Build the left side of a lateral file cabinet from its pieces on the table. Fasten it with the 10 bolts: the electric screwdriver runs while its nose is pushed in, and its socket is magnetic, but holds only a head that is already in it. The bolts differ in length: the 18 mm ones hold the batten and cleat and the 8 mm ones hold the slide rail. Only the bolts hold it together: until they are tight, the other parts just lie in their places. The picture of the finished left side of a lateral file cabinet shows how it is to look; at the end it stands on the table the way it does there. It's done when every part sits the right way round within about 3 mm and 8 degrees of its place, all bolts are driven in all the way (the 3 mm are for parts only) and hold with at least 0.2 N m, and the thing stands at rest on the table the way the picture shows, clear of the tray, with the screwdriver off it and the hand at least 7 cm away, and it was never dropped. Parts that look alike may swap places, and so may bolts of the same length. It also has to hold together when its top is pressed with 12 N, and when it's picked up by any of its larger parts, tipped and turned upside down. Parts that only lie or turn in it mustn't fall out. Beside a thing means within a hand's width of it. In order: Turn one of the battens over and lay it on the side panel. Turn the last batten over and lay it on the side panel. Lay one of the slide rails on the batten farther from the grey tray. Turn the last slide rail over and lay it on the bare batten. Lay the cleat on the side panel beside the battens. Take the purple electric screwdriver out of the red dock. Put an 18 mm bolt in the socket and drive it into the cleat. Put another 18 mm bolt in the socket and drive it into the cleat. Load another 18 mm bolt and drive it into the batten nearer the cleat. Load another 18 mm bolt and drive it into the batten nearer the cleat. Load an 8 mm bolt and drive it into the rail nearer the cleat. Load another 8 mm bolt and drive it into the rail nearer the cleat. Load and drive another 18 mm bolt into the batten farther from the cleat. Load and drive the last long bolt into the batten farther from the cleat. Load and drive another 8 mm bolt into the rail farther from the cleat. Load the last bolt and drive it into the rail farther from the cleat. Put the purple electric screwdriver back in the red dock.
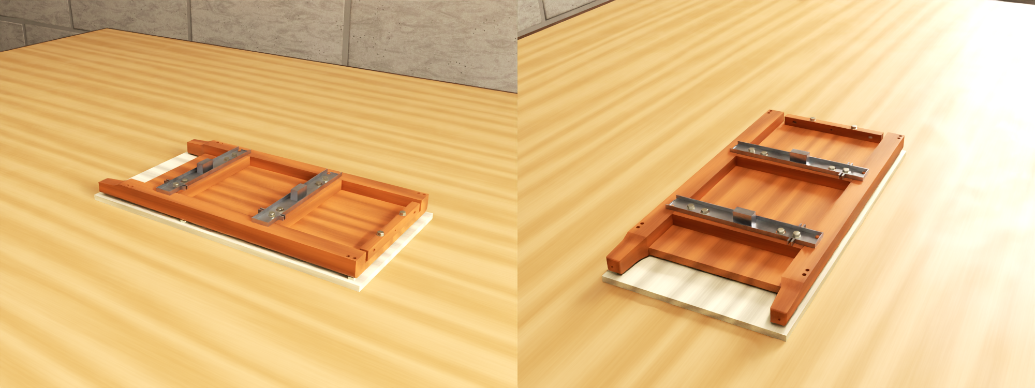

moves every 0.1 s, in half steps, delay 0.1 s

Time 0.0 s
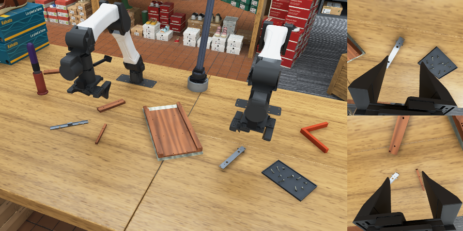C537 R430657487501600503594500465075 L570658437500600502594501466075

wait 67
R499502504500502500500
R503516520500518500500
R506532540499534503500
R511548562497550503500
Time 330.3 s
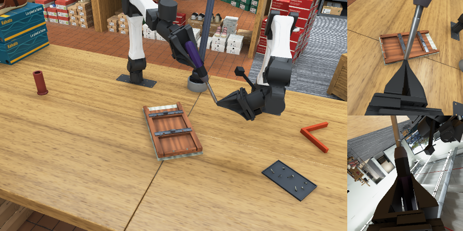C537 R524601456552509415578454543027 L540640453419557514513494599001

R497426503481502488500 L498494501498500501500
R495412504476502487500 L502502499499498498500
R496400506471504485500 L504510501501500496500
R496398506
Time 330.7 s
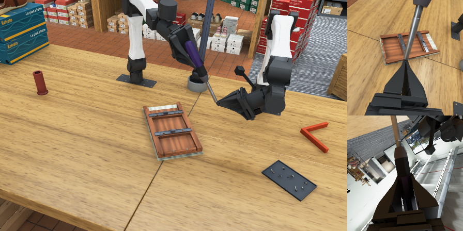C537 R523600456551508415578454543027 L540639453419557513513495599001

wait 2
L503510501
hold
L501510502502500495500
hold
R493398505
R498414505476500485500 L501504502502500499500
R501432504481500488500 L499496503501500502514
R504434505481500490500 L499494503501500502513
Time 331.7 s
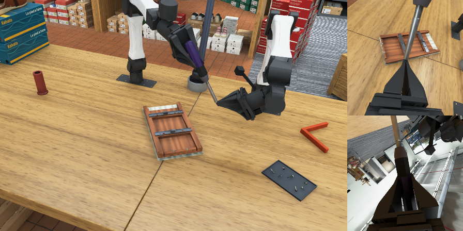C537 R524600456551509415578454542027 L540639453419557514513495599001

hold
hold
hold
hold
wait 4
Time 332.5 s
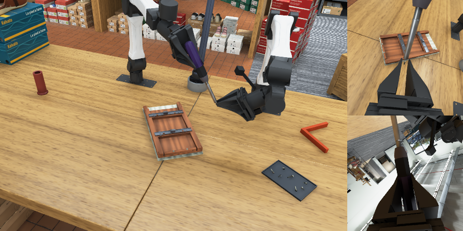C537 R524601456551510415579455542027 L540639453419557514513495599014

hold
hold
hold
hold
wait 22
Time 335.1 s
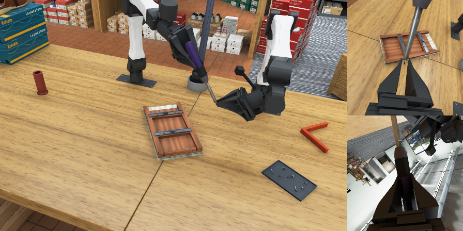C537 R524601456551510415579455542027 L540639453419557514513495599014

hold
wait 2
L511490500
L531478497
R497444499482500496500 L530478494487510500500
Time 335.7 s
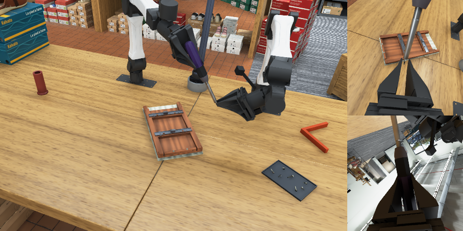C537 R524601456551510415579455542027 L541639453419557514513494599014

R489466493484502508500 L509498488465528498500
R483490489485502524500 L478526491446546496500
R475512483488502536500 L459546491437554495500
R470520481489500540500 L441556496433558496500
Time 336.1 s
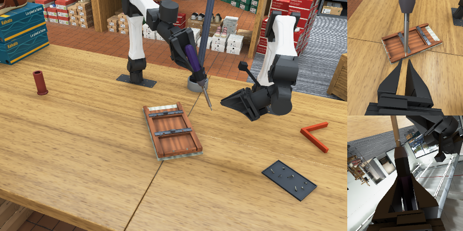C537 R521606456549517415584464541027 L543638452422561515530515594014

R470514481488500536500 L434558494432558499500
R479498484486498526500 L429560491430558500500
R490486489484498514500 L426564488429558502500
R501478496482500502500 L425562491431558503500
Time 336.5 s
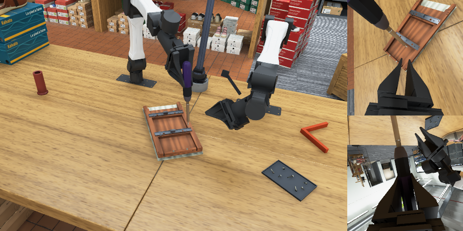C537 R515621455543536417590489542027 L530650451429569515562552559014

R504478499 L427558492437554503500
R506470500 L436552493448544502503
R509454497 L451550494463530503500
L469552496477518502493
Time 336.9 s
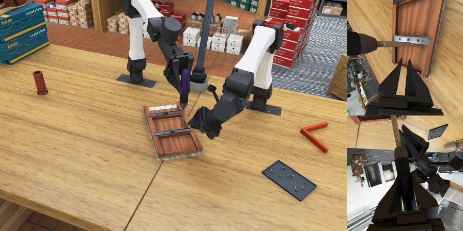C537 R515628457541539417591494542027 L516661450431572510573568507017

L485554499
L499552503497504499496
L503544503501502497500
L499532504
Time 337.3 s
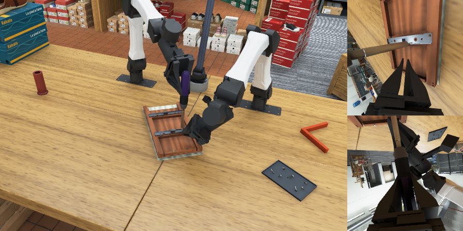C537 R515629457541540418591494542027 L512670449431572508572570495008

hold
L503510501
hold
hold
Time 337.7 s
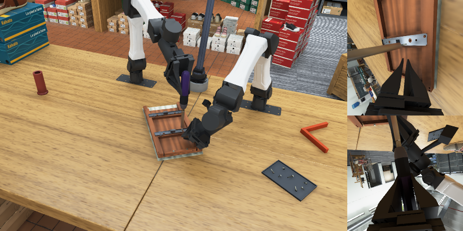C537 R515629457541540418591494542027 L512673449431572508572569495008

hold
hold
hold
hold
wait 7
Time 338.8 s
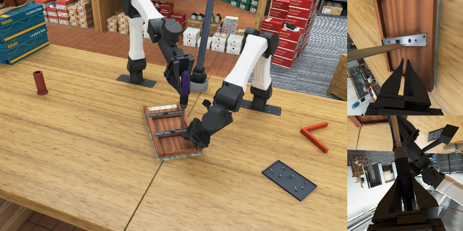C537 R515629457541540418591494542027 L512673450431572509572569495008

hold
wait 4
R507432491
R511434494
R511436496
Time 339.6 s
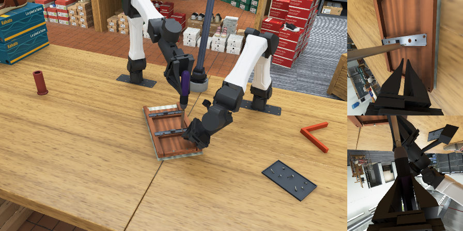C537 R515629457541540418591494542027 L512673450431572509572569495008

R511440496
R509446495
R508448493
R506448492
